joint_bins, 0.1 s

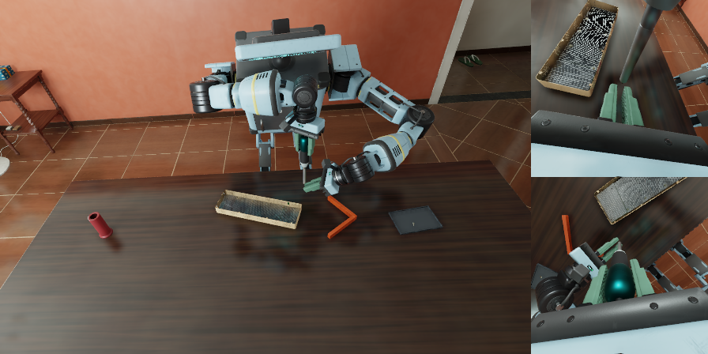R joints 144 3 -89 84 -69 95 116, 462 56 251, 1 0 -100, -57 -82 0, 34. L joints 103 46 -83 103 -55 55 -68, 465 70 74, -22 -79 -58, -96 27 0, 9. Torso joints 329. Base. Camera 1240 -22 887, -72 -5 -69, 0 100 -8

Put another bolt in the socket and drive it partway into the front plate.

128 128 128 127 128 128 128 46 128 126 129 124 129 131 125 23 128 128 128 128
